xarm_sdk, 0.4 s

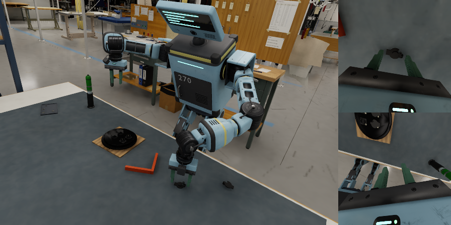R 442 -295 1038, -1 1 -100, 49 -87 -1, 37. L 593 284 786, -1 0 -100, -38 93 0, 60. Base. Camera 1191 592 1466, -73 -50 -47, -60 79 10
right.set_servo_cartesian([441.9, -294.6, 1037.7, -179.2, 0.0, 29.4])
right.set_gripper_position(282)
left.set_servo_cartesian([592.9, 283.6, 786.2, 180.0, -0.6, -157.7])
left.set_gripper_position(461)
base.move(0.0, 0.0, 0.0)

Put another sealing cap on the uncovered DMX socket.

right.set_servo_cartesian([442.1, -294.5, 1037.8, -179.2, 0.0, 29.4])
left.set_servo_cartesian([593.4, 283.5, 781.9, 179.9, -0.5, -157.7])
